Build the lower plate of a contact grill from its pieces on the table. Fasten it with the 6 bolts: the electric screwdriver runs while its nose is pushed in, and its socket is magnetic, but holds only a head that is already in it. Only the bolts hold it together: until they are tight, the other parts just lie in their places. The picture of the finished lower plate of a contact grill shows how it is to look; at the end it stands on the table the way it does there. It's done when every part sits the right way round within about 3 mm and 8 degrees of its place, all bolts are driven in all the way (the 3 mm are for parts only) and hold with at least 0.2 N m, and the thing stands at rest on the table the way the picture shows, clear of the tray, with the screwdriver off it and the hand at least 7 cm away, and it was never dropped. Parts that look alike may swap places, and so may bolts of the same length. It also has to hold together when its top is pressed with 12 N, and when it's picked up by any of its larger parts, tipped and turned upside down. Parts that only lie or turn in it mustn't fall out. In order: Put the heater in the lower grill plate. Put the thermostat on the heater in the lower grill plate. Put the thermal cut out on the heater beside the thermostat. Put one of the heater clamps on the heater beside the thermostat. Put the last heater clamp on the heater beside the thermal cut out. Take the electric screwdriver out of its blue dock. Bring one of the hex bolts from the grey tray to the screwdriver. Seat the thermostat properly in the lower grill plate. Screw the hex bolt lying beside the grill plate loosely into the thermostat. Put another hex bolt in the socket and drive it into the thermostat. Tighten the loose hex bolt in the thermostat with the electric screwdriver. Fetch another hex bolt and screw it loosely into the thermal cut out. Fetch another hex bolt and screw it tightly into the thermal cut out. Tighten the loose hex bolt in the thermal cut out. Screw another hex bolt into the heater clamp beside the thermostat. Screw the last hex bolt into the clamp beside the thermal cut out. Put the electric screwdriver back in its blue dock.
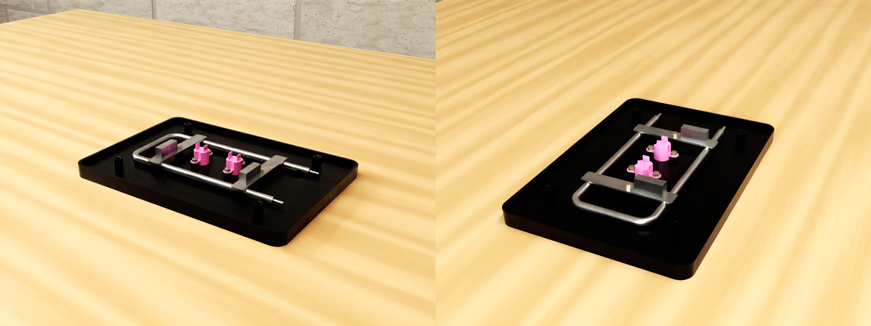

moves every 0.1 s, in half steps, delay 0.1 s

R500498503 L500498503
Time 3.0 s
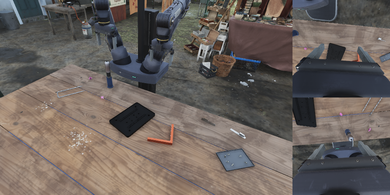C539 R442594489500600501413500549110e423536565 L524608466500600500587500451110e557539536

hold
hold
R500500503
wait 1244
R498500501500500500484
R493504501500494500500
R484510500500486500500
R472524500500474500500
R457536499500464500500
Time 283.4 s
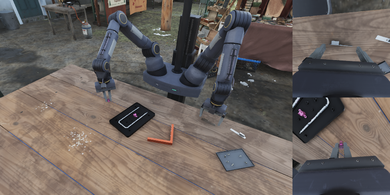C539 R447661437507600494406504467015e459561507 L598673413500600500578500437102e608545449

R589510441494460500500
R589510441494460500500
R585512439494462500500
R580514443494466500500
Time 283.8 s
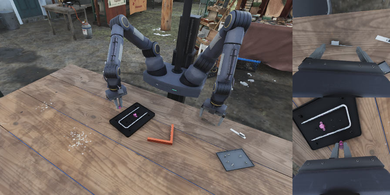C539 R466663424509599493419503441015e463564498 L598673413500600500578500437102e608545449

R565518456496472501500
R549524472496480501500
R536532483496488501500
R520536493497494500500
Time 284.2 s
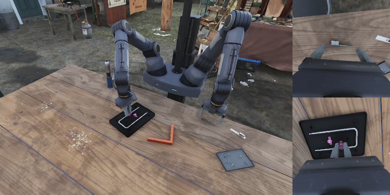C539 R479668415510599492432501427015e467569489 L598673413500600500578500437102e608545449

R509532498
R500522500
R498510501
R500504503
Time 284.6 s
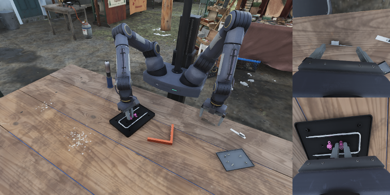C539 R480674415510599491433500426015e467572485 L598673413500600500578500437102e608545449

R501500502500498500500
hold
R501498502500500500500
R500498503
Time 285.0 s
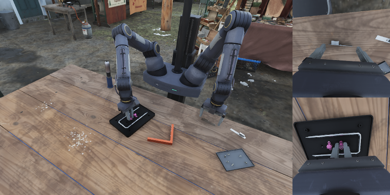C539 R481674415510599492433501425015e467573485 L598673413500600500578500437102e608545449

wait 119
R501500504
hold
R501502504
hold
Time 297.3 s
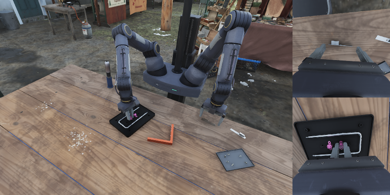C539 R481674415510599492433501426015e467572485 L598673413500600500578500437102e608545449

R500502503
hold
R500500503501500502500
R500498503504500505500
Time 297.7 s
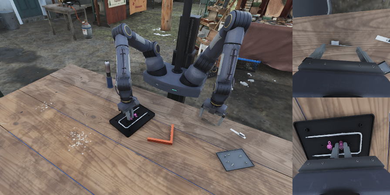C539 R481675415510599492433500426015e467573485 L598673413500600500578500437102e608545449

R501498502506500508500
R501500502508500509500
R500502503509500511500
R500502503508500509500e513510484
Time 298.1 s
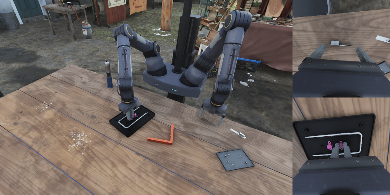C539 R481675415506600496433500426015e470573483 L598673413500600500578500437102e608545449

R501506504506500508500
R501508504504500505500
R500498503499500498500
hold
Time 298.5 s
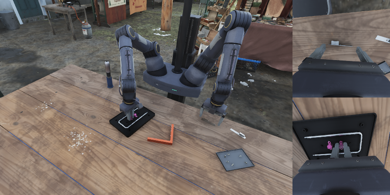C539 R481675415500600500433500426015e472573481 L598673413500600500578500437102e608545449

hold
R501500502
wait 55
R500500503
R500498503495500494500
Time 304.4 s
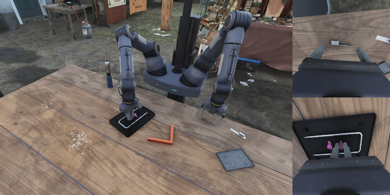C539 R480675415501600499433500426015e472573482 L598673413500600500578500437102e608545449

R501496502487498485500
R500494503486500483500
R500496503492500491500
R501502502
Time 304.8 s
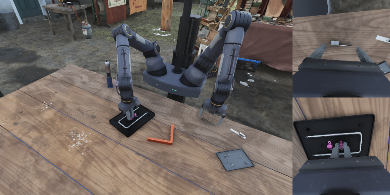C539 R481674415509599493433501425015e467573485 L598673413500600500578500437102e608545449

R500504500
R497504503
hold
R498500504501500502500
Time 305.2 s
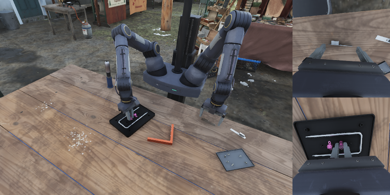C539 R481675415510599492434501425015e466573485 L598673413500600500578500437102e608545449

R498500504503500503500
R500500503505500506500
R500500503508500509500
R500500503509500511500
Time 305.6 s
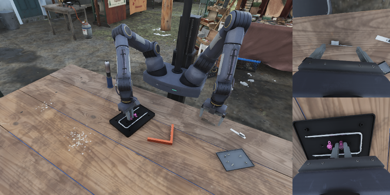C539 R481675415508599493434501425015e467573485 L598673413500600500578500437102e608545449

R500502503509500511500
R500504503508500509500
R500506503507500505500
hold
